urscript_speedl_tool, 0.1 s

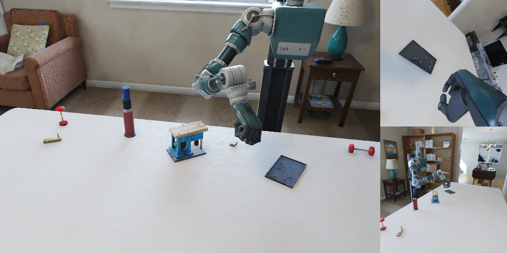R 186 558 831, -21 97 -11, 68 6 -73, 0, tips 17 37 106, 19 57 108, 7 44 74, -10 40 66, -21 39 59. Base. Camera 662, 1 51 86, 100 -1 0

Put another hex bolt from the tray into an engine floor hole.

speedl(in_tool([0.073, 0.153, 0.002, -0.13, 0.25, -1.03]), a=5)
rq_move(255)
set_thumb([0.000, 0.000, 0.000])
set_index([0.000, 0.000, 0.000])
set_middle([0.000, 0.000, 0.000])
set_ring([0.000, 0.000, 0.000])
set_little([0.000, 0.000, 0.000])
set_base([0.000, 0.000, 0.00])
